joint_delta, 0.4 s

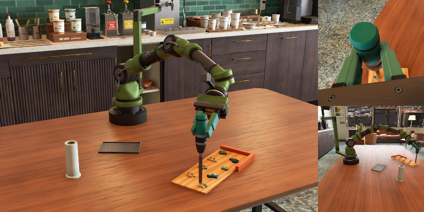R joints 23 58 -28 53 -53 59 -110, 441 -510 183, -13 -84 -53, -99 17 -1, 33. Camera 664 -1599 605, -29 91 -30, 95 31 0

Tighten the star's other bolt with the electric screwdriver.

R500502502503502499503467
